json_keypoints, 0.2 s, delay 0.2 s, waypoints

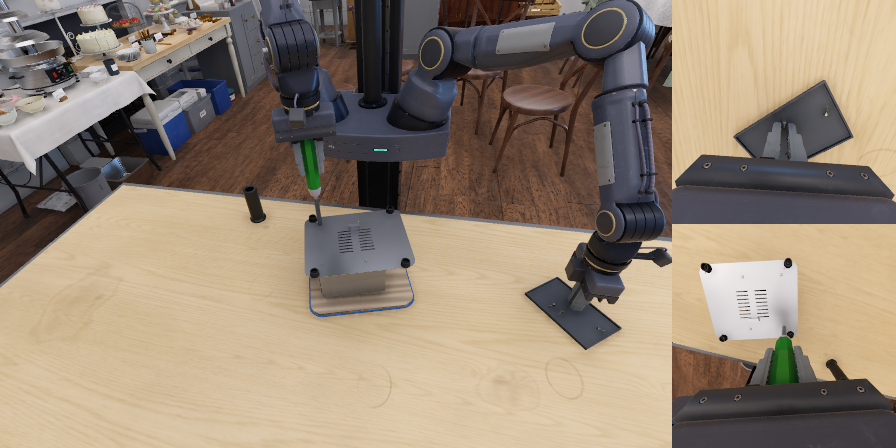R 444 -35 284, 0 0 -100, 36 -93 0, 27. L 466 520 15, 0 -1 -100, 100 3 0, 8. Camera 1000 199 657, -71 -25 -66, -26 96 -8
{"right": {"points": [443.4, -35.3, 403.7, 435.1, -13.3, 283.7, 452.2, -57.0, 283.7]}, "left": {"points": [465.5, 520.8, 135.1, 479.7, 519.9, 15.1, 451.3, 519.2, 15.1]}}

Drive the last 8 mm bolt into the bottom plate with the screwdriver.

{"right": {"points": [442.1, -34.8, 401.0, 438.9, -26.0, 280.9, 446.0, -44.7, 281.0]}, "left": {"points": [465.4, 520.8, 133.1, 475.8, 520.0, 13.1, 455.3, 519.2, 13.1]}}
